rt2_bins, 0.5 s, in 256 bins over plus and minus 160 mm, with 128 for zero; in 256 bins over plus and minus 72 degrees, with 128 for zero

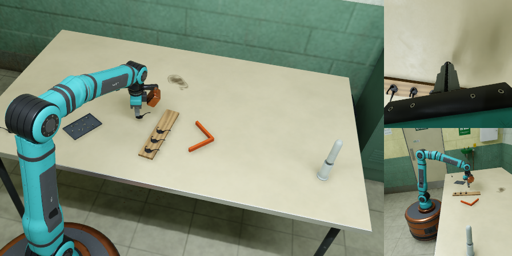R 687 125 62, 0 1 -100, 76 65 1, 4. Base. Camera -185 -755 1199, 59 39 -71, 59 -80 5

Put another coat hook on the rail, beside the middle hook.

0 164 73 128 129 128 99 243 128 128 128
